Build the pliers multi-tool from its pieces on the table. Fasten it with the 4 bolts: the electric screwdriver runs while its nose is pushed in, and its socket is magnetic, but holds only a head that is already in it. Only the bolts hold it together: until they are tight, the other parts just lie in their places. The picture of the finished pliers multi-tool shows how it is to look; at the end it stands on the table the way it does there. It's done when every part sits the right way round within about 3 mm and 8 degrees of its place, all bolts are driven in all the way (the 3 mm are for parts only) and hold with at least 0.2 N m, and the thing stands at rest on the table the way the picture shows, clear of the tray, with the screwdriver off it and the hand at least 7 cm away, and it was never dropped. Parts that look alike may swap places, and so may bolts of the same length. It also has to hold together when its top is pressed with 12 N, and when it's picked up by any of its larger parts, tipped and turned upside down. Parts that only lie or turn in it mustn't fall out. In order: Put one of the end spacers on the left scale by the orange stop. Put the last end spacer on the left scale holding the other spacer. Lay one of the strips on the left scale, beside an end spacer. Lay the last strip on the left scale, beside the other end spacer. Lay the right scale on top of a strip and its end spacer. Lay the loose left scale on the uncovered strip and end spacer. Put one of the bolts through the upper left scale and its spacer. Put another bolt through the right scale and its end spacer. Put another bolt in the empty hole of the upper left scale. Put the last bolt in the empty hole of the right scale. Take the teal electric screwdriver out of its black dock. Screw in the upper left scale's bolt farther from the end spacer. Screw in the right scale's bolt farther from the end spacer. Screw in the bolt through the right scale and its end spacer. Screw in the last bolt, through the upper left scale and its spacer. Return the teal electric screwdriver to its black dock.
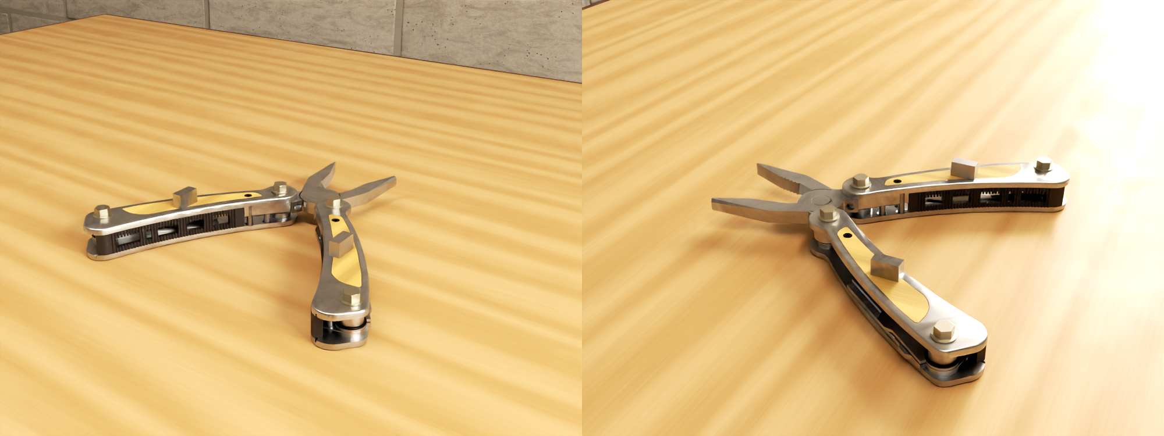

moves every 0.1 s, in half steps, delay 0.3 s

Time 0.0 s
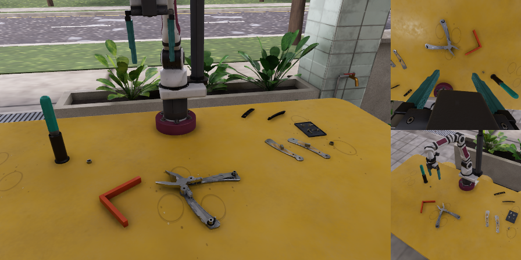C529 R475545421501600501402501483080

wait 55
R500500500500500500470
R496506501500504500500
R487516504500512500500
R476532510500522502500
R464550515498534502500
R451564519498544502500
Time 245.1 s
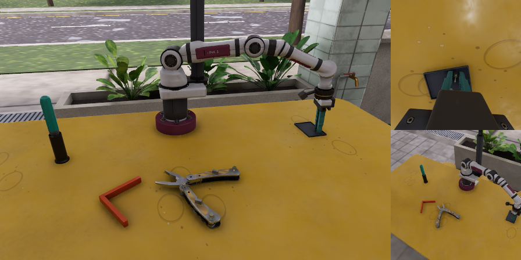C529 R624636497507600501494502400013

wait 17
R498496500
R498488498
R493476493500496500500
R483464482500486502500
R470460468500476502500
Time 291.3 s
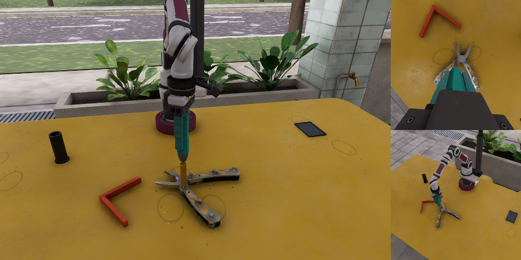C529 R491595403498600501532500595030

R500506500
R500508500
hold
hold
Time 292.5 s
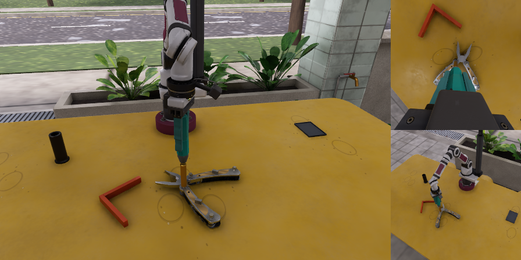C529 R491597403498600501532499595030

hold
R500508500
R500510500
hold
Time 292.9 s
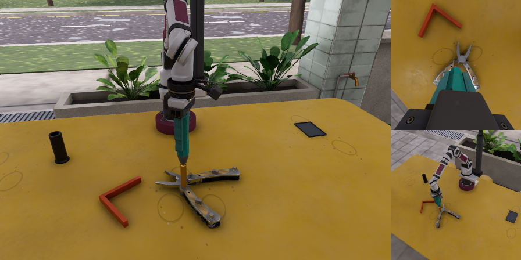C529 R491597403498600501532499595030

hold
hold
hold
hold
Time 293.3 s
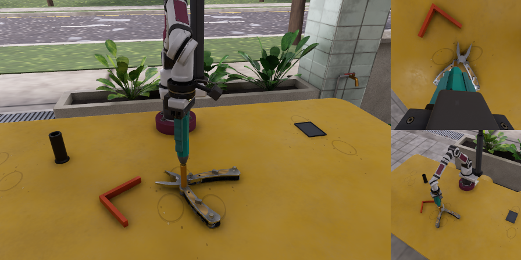C529 R491597403498600501532500595030

hold
R498508500
hold
R500508500
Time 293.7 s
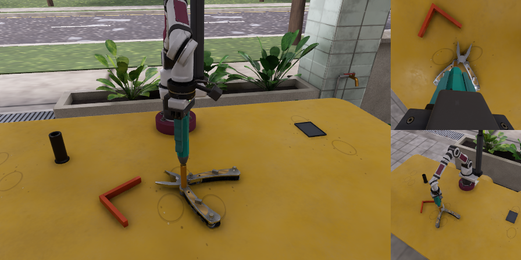C529 R491597403498600501532500595030

R500508500
R500510500
hold
hold
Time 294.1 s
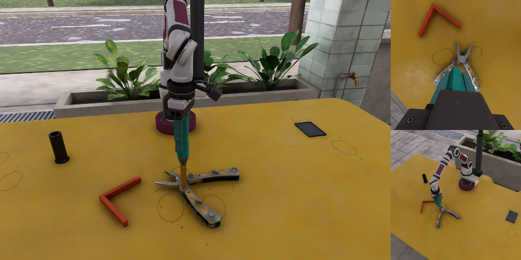C529 R491598403498600501532499595030

hold
hold
hold
hold
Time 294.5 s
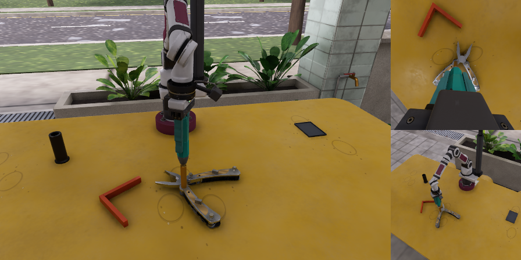C529 R491598403498600501531500595030

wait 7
R500506500
R500500500
R500492500
R500492500
R500494500
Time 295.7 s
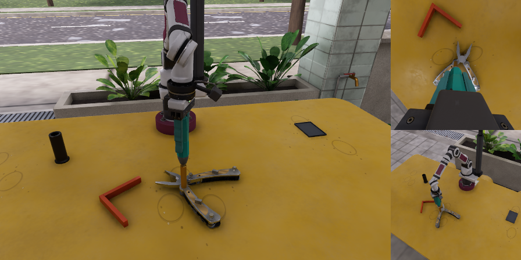C529 R491597403498600501532500595030

R500490500
R500488500
R500490500
R500492500
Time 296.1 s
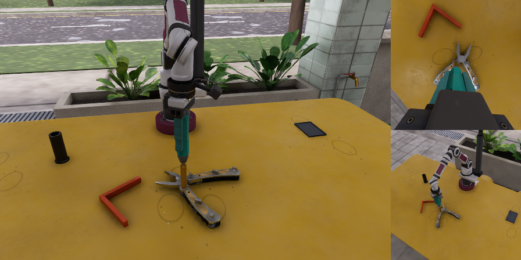C529 R491596403498600501532500595030

hold
R500496500
hold
hold
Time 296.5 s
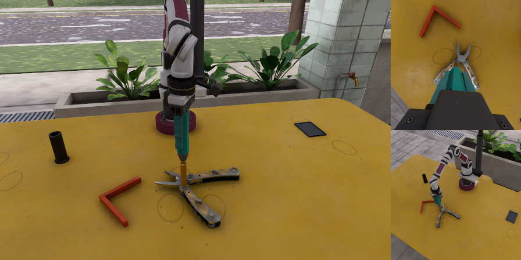C529 R491595403498600501532500595030

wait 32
R500496500
R500494500
R500488500
R501478504500502500500
R506470511500504500500
R510466520500508500500
